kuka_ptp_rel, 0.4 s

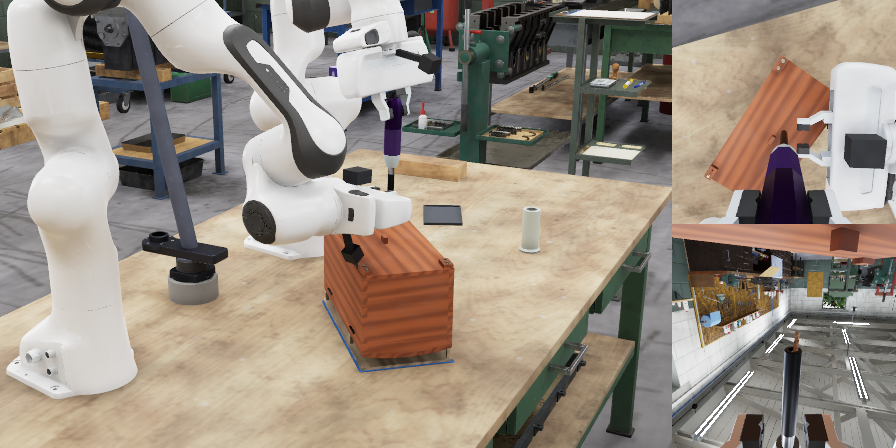R joints 30 -6 -3 154 125 66 26, 435 -31 283, 25 96 -7, -97 25 0, 24. L joints 35 -13 10 123 -6 58 -148, 445 -3 423, 24 -6 -97, -25 -97 0, 28. Camera 1131 -1455 757, -46 83 -32, 88 48 -1

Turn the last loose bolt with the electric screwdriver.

L: PTP_REL {A1 0.01, A2 -0.62, A3 0.05, A4 1.35, A5 -0.49, A6 -2.11, A7 0.01}
L: GRIP(0.1)
